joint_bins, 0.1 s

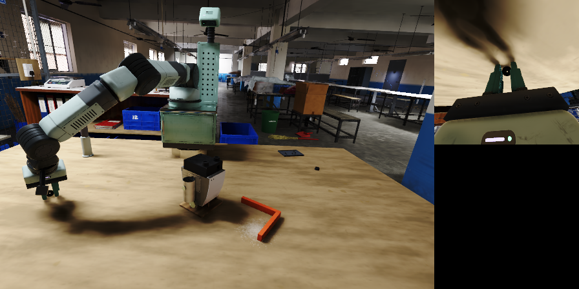R joints 10 84 -43 59 23 56 103, 464 -394 19, -34 -30 -89, 66 -75 0, 20. Camera 1076 125 413, -95 1 -32, 0 100 4

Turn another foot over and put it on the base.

128 128 128 128 128 128 128 42
